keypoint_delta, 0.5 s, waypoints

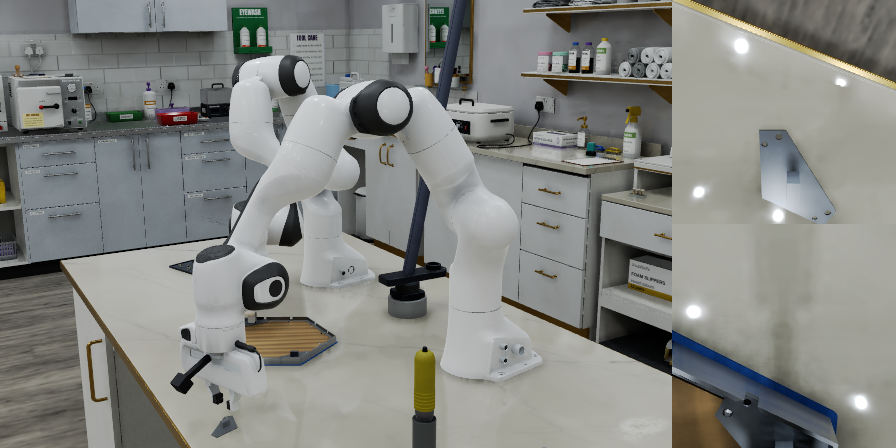R -220 678 1876, -1 100 0, 3 0 100, 7. L -216 650 1350, 1 100 -1, -75 1 67, 30. Camera 707, 0 23 97, 100 2 0

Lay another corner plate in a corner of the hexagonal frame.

R500500500500500507499500493 L498537505499499501499500501
